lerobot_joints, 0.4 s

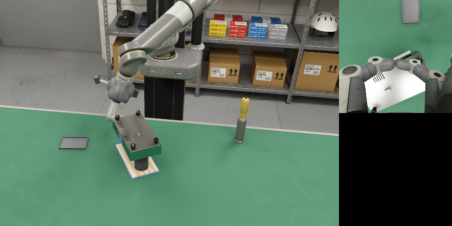R joints -46 45 -71 104 12 65 129, 584 -130 205, 0 -32 -95, -100 -2 0, 0, tips 0 -13 158, 30 116 164, 0 10 160, -30 120 161. Torso joints 707. Base. Camera 1739 199 1031, -82 -8 -56, -11 99 3
{"j1.pos": -46.3, "j2.pos": 44.8, "j3.pos": -71.0, "j4.pos": 104.1, "j5.pos": 12.0, "j6.pos": 65.0, "j7.pos": 129.2, "grip.pos": 0, "thumb_x.pos": 0.0, "thumb_y.pos": -13.2, "thumb_z.pos": 157.8, "index_x.pos": 30.3, "index_y.pos": 116.4, "index_z.pos": 164.0, "middle_x.pos": 0.0, "middle_y.pos": 9.6, "middle_z.pos": 160.1, "ring_x.pos": -30.3, "ring_y.pos": 120.2, "ring_z.pos": 161.1, "t1.pos": 706.7, "forward.pos": 0.0, "left.pos": 0.0, "turn_left.pos": 0.0}

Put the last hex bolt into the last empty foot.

{"j1.pos": -54.9, "j2.pos": 64.8, "j3.pos": -76.8, "j4.pos": 89.6, "j5.pos": 0.5, "j6.pos": 85.8, "j7.pos": 150.6, "grip.pos": 0, "thumb_x.pos": 0.0, "thumb_y.pos": -12.7, "thumb_z.pos": 157.1, "index_x.pos": 30.3, "index_y.pos": 116.8, "index_z.pos": 163.5, "middle_x.pos": 0.0, "middle_y.pos": 7.8, "middle_z.pos": 159.4, "ring_x.pos": -30.3, "ring_y.pos": 120.9, "ring_z.pos": 160.7, "t1.pos": 706.8, "forward.pos": 0.0, "left.pos": 0.0, "turn_left.pos": 0.0}
